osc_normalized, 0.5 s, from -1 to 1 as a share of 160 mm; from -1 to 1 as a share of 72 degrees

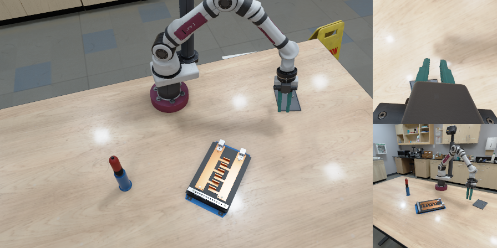R 277 392 104, 28 5 -96, -49 -85 -19, 19. Camera 839 -153 972, -57 15 -81, 29 96 -2

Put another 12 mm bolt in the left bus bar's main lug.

[-0.550, 0.370, -0.037, 0.062, 0.174, -0.549, 0.42]
